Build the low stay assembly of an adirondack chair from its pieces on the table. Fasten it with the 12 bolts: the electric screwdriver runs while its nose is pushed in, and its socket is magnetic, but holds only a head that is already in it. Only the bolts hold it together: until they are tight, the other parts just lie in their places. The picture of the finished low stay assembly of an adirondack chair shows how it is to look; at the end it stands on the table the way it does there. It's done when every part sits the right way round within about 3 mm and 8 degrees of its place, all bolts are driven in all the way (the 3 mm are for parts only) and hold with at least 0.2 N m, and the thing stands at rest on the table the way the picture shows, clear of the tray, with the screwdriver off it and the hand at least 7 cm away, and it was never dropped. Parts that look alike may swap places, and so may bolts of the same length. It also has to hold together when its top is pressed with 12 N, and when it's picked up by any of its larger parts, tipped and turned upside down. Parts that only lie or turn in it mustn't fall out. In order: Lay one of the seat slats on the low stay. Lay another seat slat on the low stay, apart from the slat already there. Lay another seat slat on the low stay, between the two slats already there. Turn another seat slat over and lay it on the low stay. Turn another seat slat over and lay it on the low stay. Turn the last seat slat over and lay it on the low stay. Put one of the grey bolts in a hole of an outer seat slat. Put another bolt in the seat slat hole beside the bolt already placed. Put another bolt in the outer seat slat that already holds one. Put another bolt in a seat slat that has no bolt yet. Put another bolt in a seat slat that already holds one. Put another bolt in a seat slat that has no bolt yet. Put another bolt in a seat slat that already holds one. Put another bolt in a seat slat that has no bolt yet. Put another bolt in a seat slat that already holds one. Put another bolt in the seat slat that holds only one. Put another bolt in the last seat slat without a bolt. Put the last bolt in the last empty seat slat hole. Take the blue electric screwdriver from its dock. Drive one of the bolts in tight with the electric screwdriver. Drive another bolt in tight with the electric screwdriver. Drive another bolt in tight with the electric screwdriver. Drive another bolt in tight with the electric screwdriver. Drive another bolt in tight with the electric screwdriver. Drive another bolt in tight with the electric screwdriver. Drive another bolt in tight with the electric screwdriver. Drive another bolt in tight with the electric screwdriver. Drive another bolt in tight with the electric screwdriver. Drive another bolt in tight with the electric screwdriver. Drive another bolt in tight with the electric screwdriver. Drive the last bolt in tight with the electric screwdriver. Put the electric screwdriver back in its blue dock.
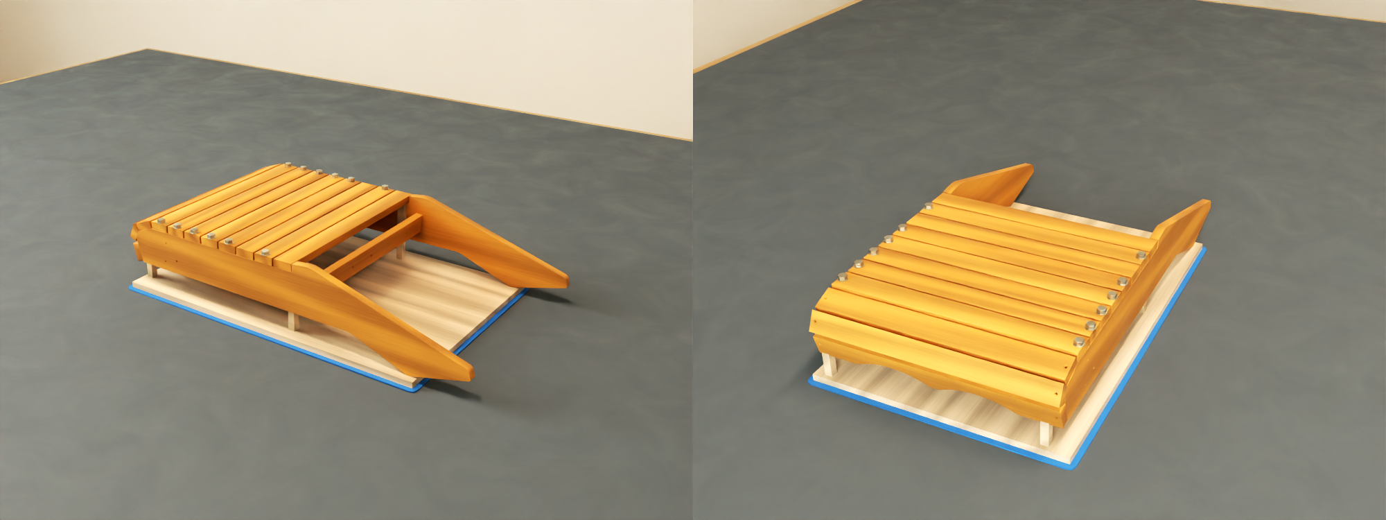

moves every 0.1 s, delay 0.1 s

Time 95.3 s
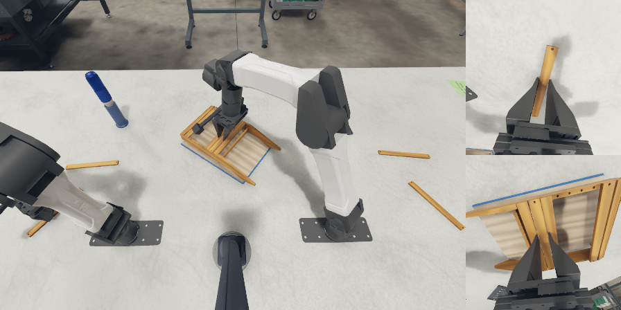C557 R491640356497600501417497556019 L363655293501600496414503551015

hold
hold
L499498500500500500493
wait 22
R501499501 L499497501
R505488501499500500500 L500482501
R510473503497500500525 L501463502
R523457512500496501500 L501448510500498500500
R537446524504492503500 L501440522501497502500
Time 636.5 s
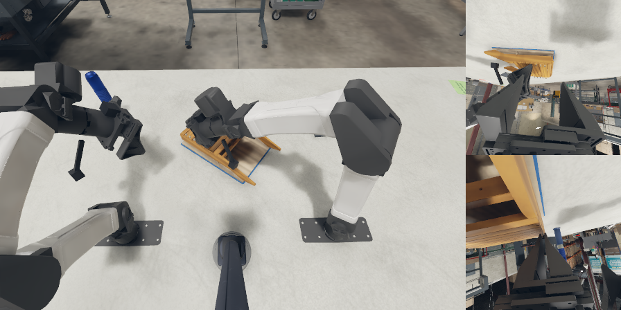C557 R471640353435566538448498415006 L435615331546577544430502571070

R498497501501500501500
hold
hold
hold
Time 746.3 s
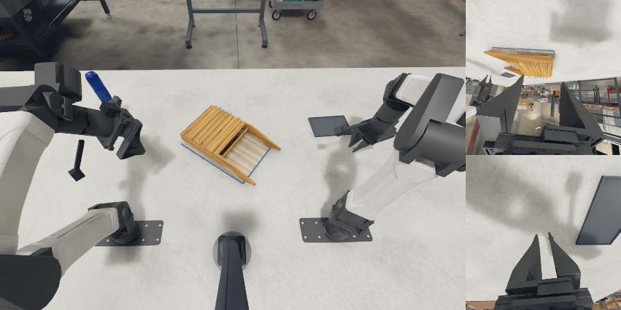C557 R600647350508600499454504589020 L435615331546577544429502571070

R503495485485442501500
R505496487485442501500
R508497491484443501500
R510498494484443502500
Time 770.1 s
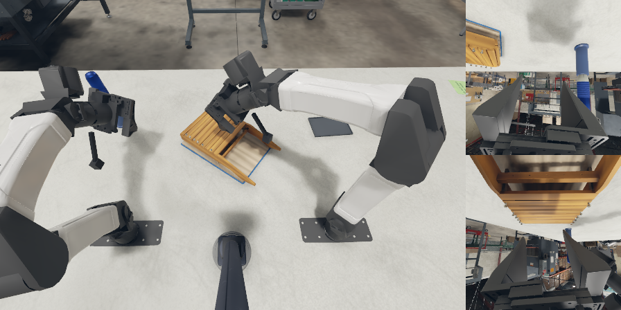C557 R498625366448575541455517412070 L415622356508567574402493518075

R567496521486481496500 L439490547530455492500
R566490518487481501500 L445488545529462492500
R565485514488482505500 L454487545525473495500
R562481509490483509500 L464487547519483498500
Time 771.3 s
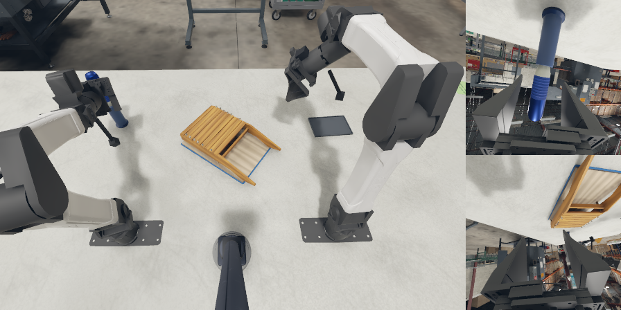C557 R544615383438577516475499403070 L392625381472544585406504467075

hold
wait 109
L499495506
L493491520502501502500
L487488534503501503500
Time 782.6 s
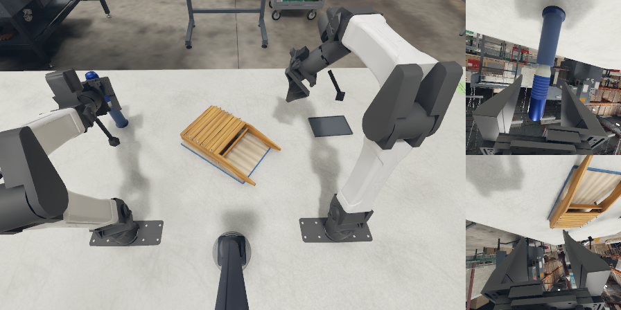C557 R544616383438577515475499403070 L392625381472543585406504467075

L484488543
L484490544
L487493538503501503500
L490496529
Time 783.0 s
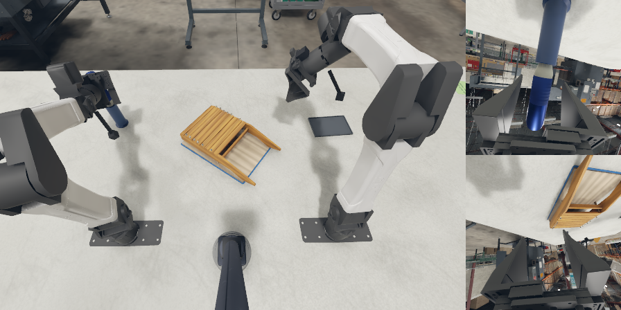C557 R544616383438577515475499403070 L389624390471543585406503467075

L493497522502501501500
L496497514502500501500
L499497506502500500500
L500496502502500500500
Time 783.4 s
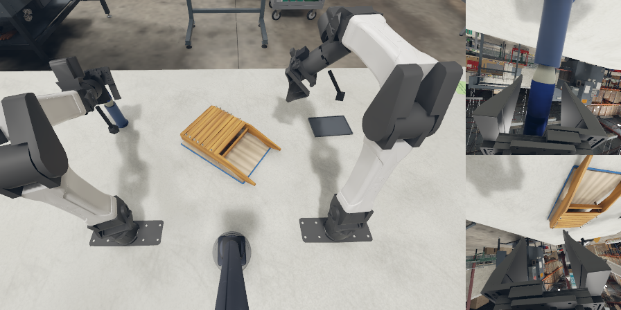C557 R544616383438577515475499403070 L388626394472544585406503467075

L500495501
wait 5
L500495501
L500484503504502502500
L500468507507505504500
L500472506506504503500
L500486504503502501500
L499493502502500500500
hold
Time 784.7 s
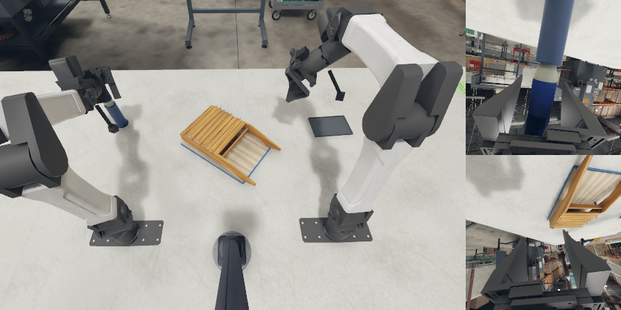C557 R544616383438577515475499403070 L388624394473543586405503469075

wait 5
L498497500500500500460
L498497500500500500460
L498497500500500500460
hold
hold
L499497500500500500460
L499497500500500500460
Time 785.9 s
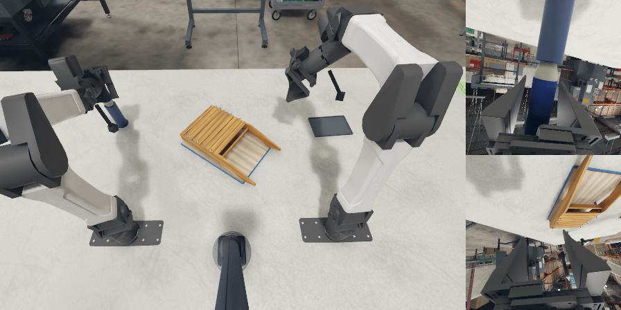C557 R544616383438577515475499403070 L388624394473543586405503468039

L499497500500500500490
L499497500500500500490
L498497500500500500490
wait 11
L498494500501500500500
L497467501505500502500
L496435502510500503500
L497415502511500504500
L497400502512500504500
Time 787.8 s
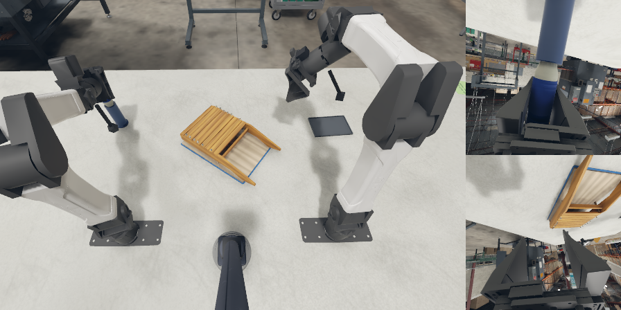C557 R544616383438577515475499403070 L388624394473543586405503468037

L498393503
L499395505
L499409505512500503500
L500424504509499501500
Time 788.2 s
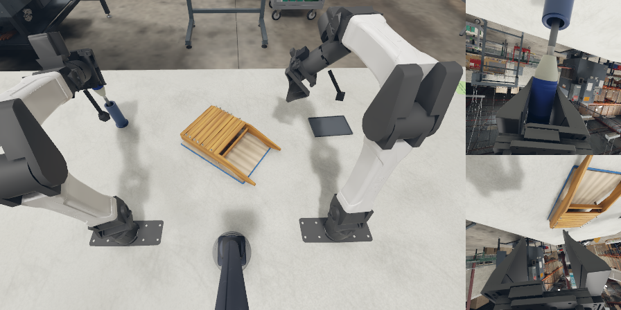C557 R544616383438577515475499403070 L388607394472542587405503468037

L501434503506500501500
L504438504505501501500
L519435502509505502500
L538433500513509503500
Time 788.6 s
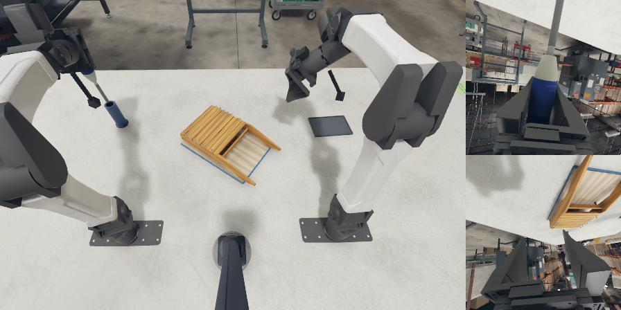C557 R544616383438577515475499403070 L389593394473542587405503469037

L558447499515513503500
L574460497515517502500
L580462490517518503500
L580467484517519502500
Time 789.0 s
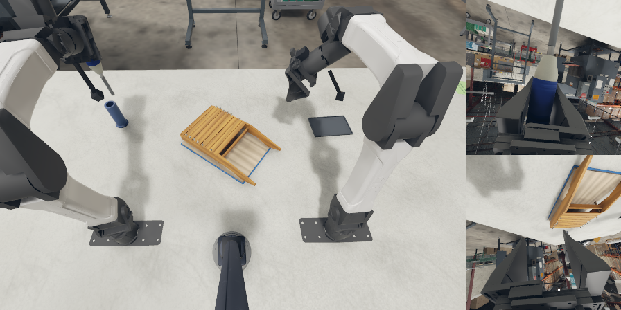C557 R544616383438577515475499403070 L400589395482541589402503479037

L576471481516518501500
L574471479517518500500
L571470476517518499500
L569470472518519499500
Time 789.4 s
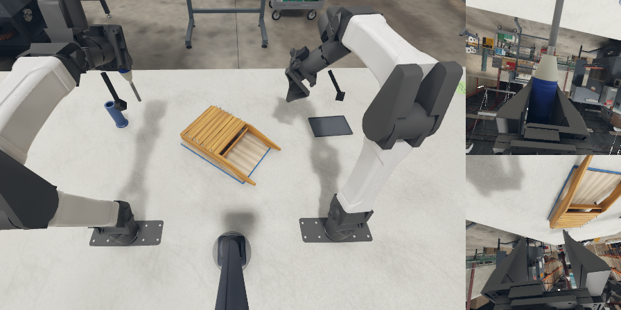C557 R544616383438577515475499403070 L427591387503541591400503502037

L567469469518519497500
L565469466518519496500
L563471464517520495500
L560474463517519495500
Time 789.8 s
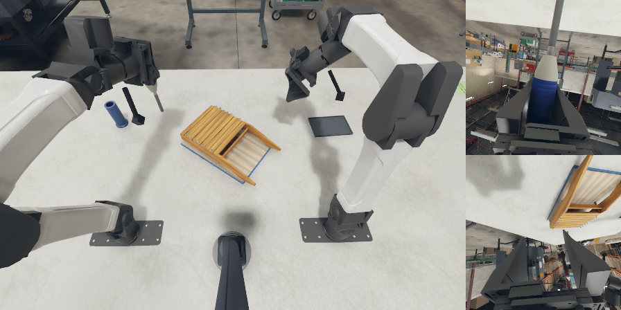C557 R544616383438577515475499403070 L445593377520539590402504521037

L550481470517516495500
L538487480517512494500
L523490493516507494500
L511487504
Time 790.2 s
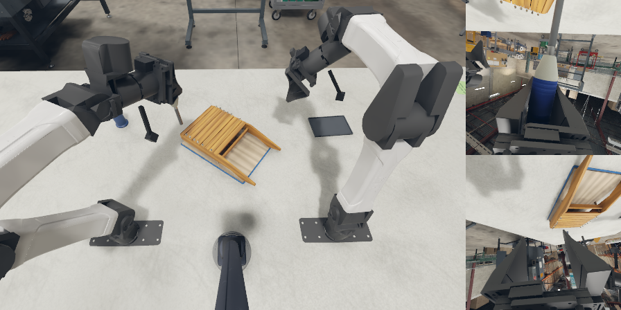C557 R544616383438577515475499403070 L462597364540537584409504541037

L504480510515499493500
L501471512516498493500
L501465512515498493500
L501464511514498494500
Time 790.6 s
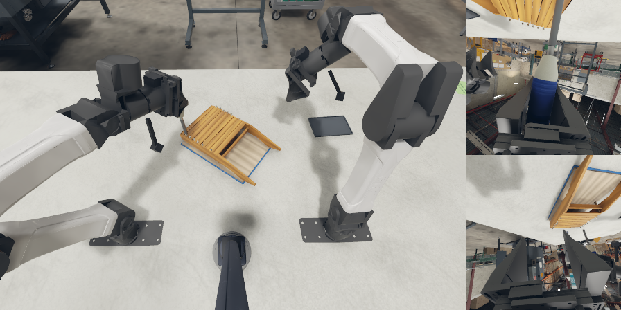C557 R544616383438577515475499403070 L463603363541538583410504543037

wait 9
L501466515513498494500
L501467521513497494500
L501470523
L501472524512497494500
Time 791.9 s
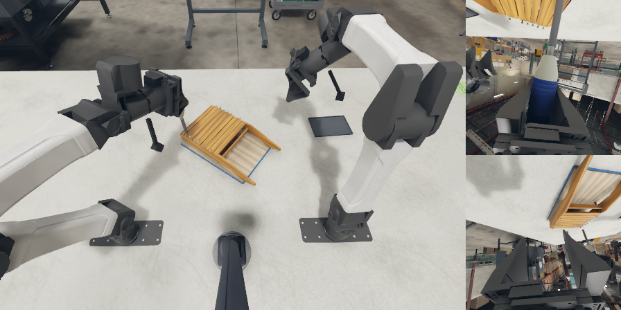C557 R544616383438577515475499403070 L463603363540537584409504542037

L502473522
L502471518512498494500
L503469513512499494500
L505470509511500495500
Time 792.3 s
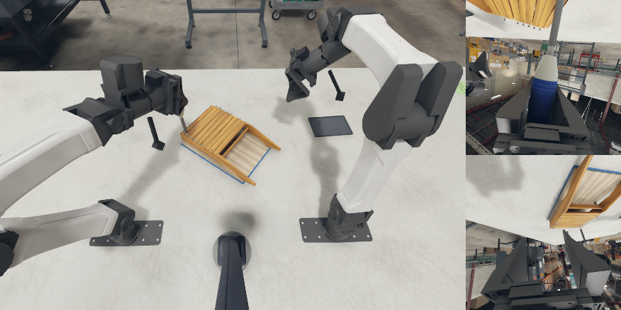C557 R544616383438577515475499403070 L462605366539538584409504540037

L505470507
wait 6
L503471507510500495500
L503477505507499494500
L503480503505499494500
L503476505507499494500
L504471508510500494500
hold
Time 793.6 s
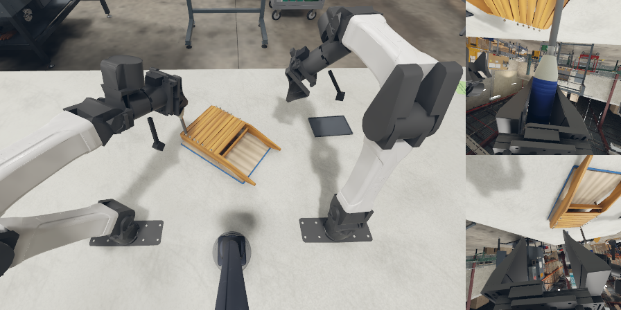C557 R544616383438577515475499403070 L462606365539539583409505540037

hold
hold
L505468509
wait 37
L505471510511500495500
L505475511510500495500
L506479512509500496500
L506480513508500496500
L506481513
L505480513
L505477513
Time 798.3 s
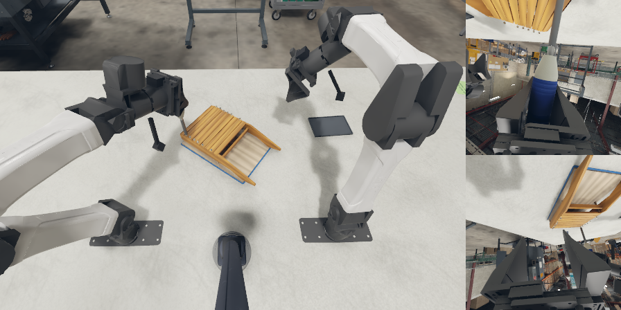C557 R544616383438577515475499403070 L462607366538541583408504540037

L505477513509500495500
L503481511507500496500
L500491508504500498500
L498504504499499501500
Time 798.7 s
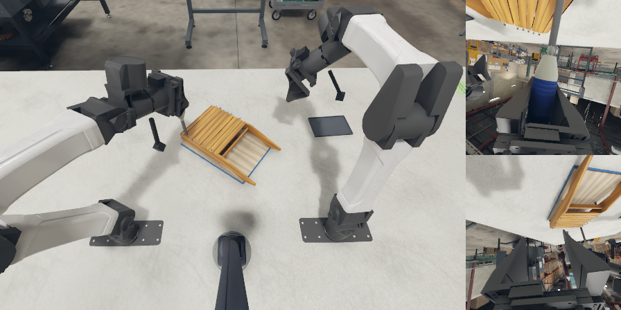C557 R544616383438577515475499403070 L462608366538541583409504540037

L496520498494499503500
L494534493488499506500
L491547487484499508500
L489554484481499510500
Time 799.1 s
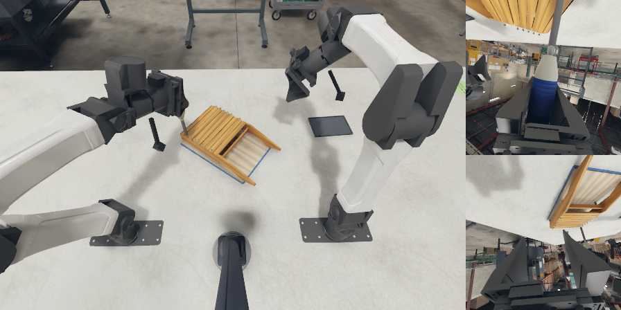C557 R544616383438577515475499403070 L462608366538542582409504540037

L488557481479499510500
L487558480479499511500
hold
L487556479
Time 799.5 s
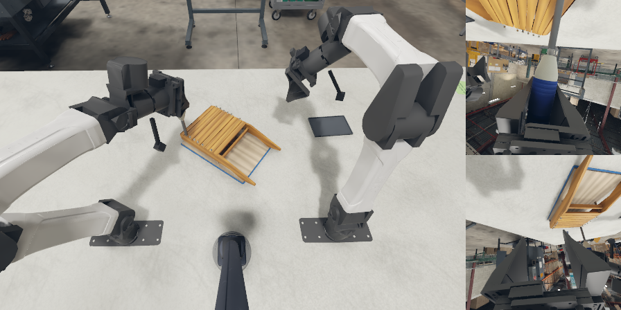C557 R544616383438577515475499403070 L462610366538544582409504540037

L487555479480500510500
L488555479
hold
hold
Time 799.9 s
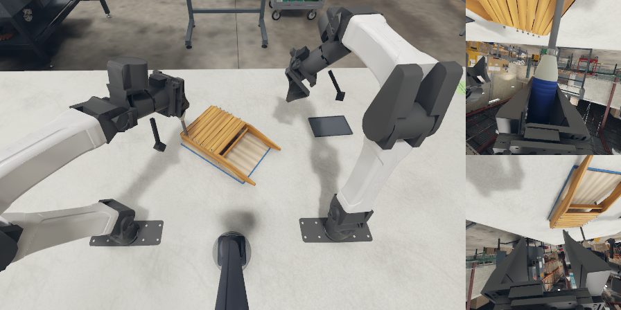C557 R544616383438577515475499403070 L462610366538544581409504540037

L488555479
hold
hold
L488555478
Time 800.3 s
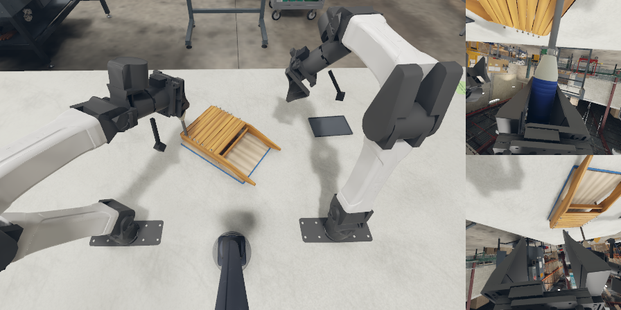C557 R544616383438577515475499403070 L462610366538544581409504540037

hold
hold
L489556479479500510500
hold
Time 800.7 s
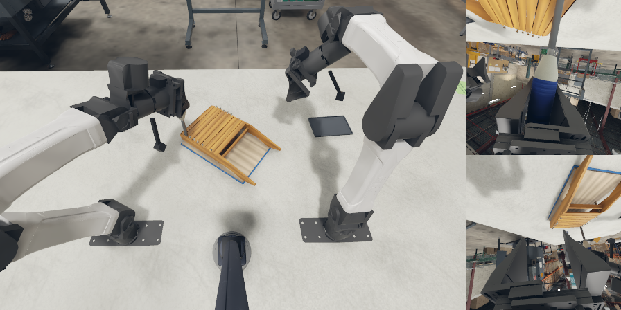C557 R544616383438577515475499403070 L462610366538544581409504540037

hold
L488554478480500510500
hold
L488554478
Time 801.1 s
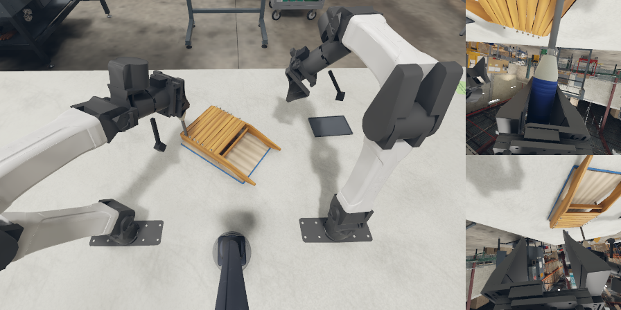C557 R544616383438577515475499403070 L462611366538545581409504540037

hold
hold
L488556478
hold
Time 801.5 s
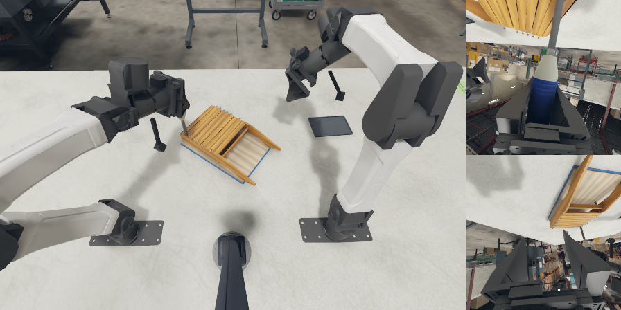C557 R544616383438577515475499403070 L462611366538545581409504540037

hold
hold
hold
L488556478479500511500
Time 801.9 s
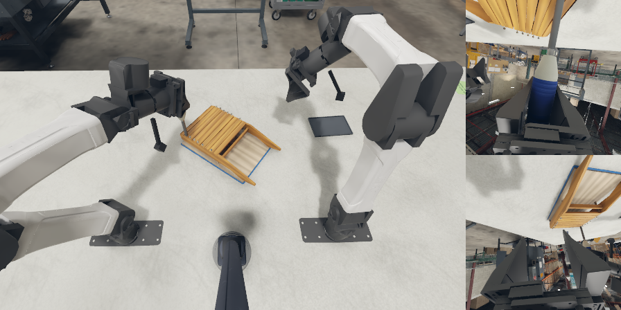C557 R544616383438577515475499403070 L462611366538545581409504540037

hold
L488556478
L488555477
hold
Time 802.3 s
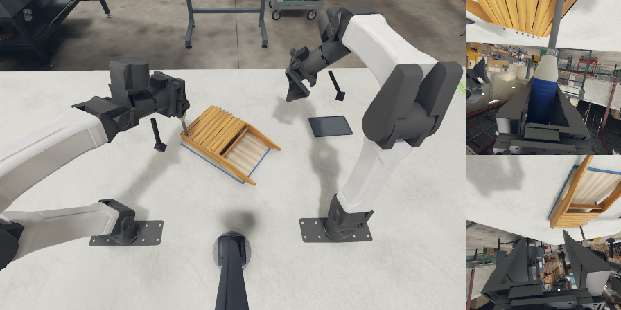C557 R544616383438577515475499403070 L462611367538545581409504540037

hold
L487555478
hold
L487555477
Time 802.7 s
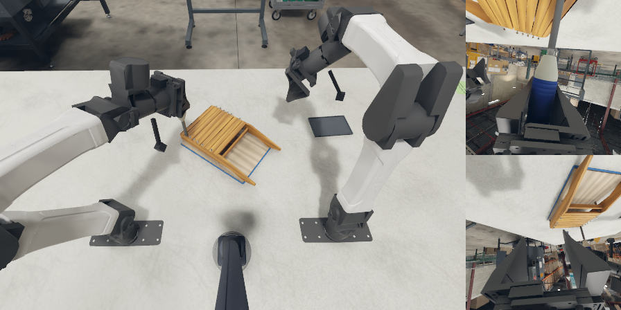C557 R544616383438577515475499403070 L462611367538545581409504540037

L487555477
hold
hold
hold
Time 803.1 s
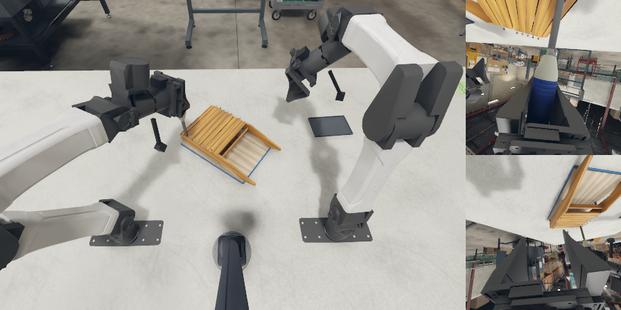C557 R544616383438577515475499403070 L462611367537545581408504540037

hold
hold
hold
hold
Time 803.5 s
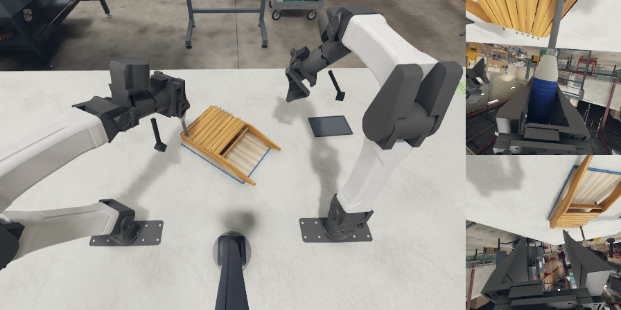C557 R544616383438577515475499403070 L462611367537545581408504540037

hold
hold
hold
hold
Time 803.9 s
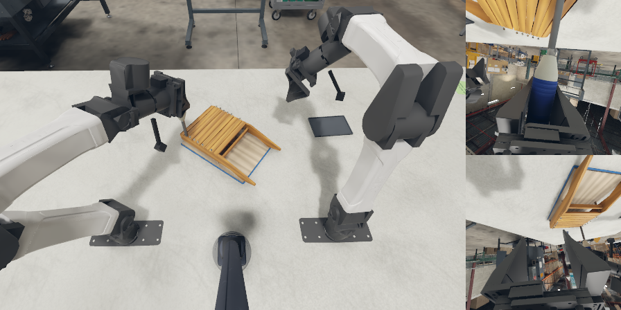C557 R544616383438577515475499403070 L462611367537545581408504540037

hold
L490544481484500508500
L496516492494500503500
L501492501503500498500
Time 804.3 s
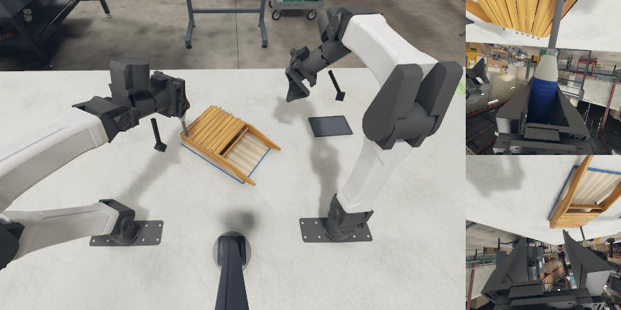C557 R544616383438577515475499403070 L462611367538545581408504540037

L503476506508500496500
L504468509512499494500
L505470510
L505464511513499493500
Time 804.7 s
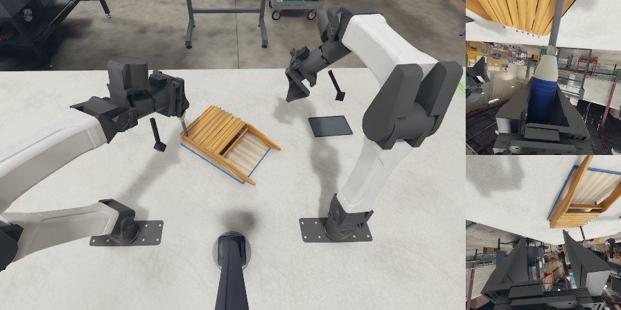C557 R544616383438577515475499403070 L462609366538543582408505540037

L507445514520499491500
L507431515525499488500
L507426514526500488500
L505428511525500489500
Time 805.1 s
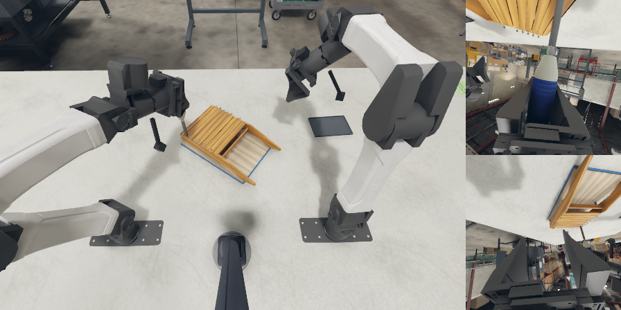C557 R544616383438577515475499403070 L462609366538542582408505540037

L503437506521500490500
L502446504518500492500
L502455505515500494500
L502465507
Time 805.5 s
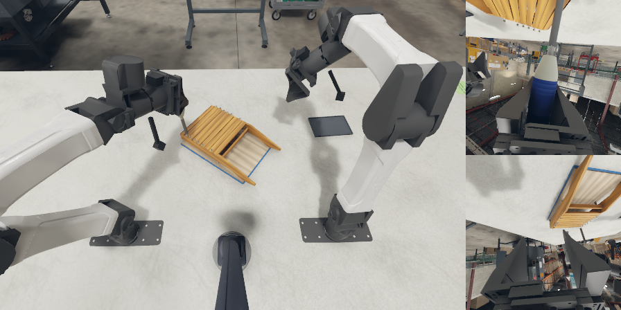C557 R544616383438577515475499403070 L462604366539537584409505540037

L503469508511500496500
hold
hold
hold
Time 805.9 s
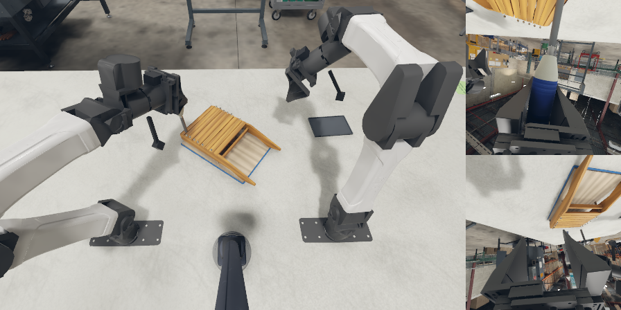C557 R544616383438577515475499403070 L462604366539537584409505540037

L503469508
hold
hold
hold
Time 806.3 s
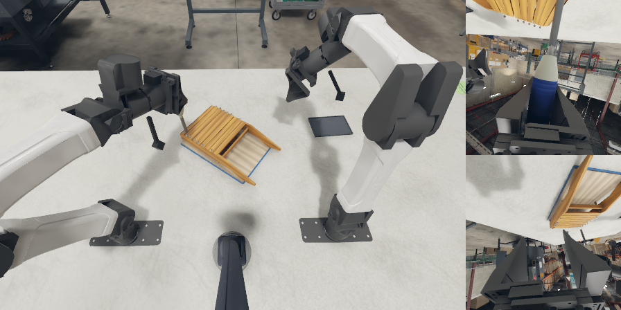C557 R544616383438577515475499403070 L462604366539537584409505540037

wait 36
L505471506510501496500
L511479496509505497500
L518487487507509497500
L519487486507510497500
L517484490507508496500
L510474501510503495500
L505465511512500494500
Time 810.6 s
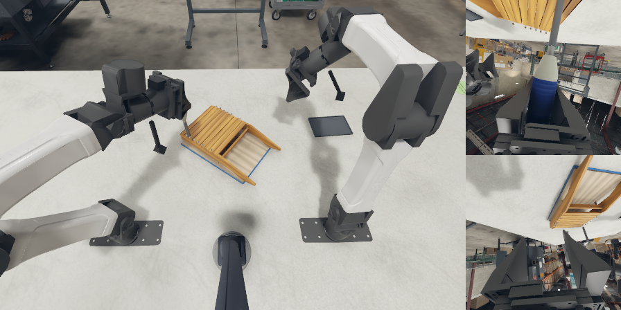C557 R544616383438577515475499403070 L466607362544539581411506546037

L503463513513499493500
hold
L504462513
hold
